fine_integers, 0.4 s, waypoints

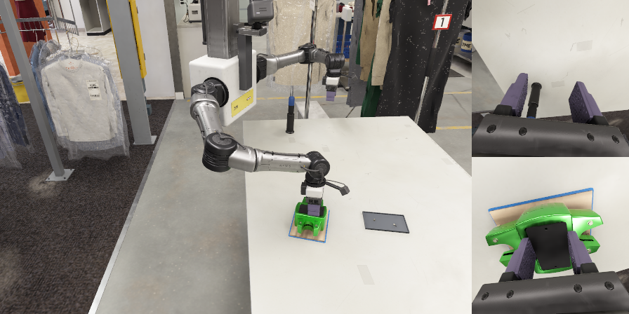R 561 -343 79, 7 -3 -100, 21 -98 5, 49. L 402 341 239, 0 0 -100, 17 -99 0, 62. Base. Camera 829 -1340 878, -44 74 -50, 87 49 -3
56128,-34349,7901,30800,3330,998,4933,40164,34108,23884,31285,2706,76,6240,0,0,0

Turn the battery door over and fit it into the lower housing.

55902,-34180,7911,30732,3187,1046,4422,40170,34101,23899,31284,2705,80,6240,7,4,0
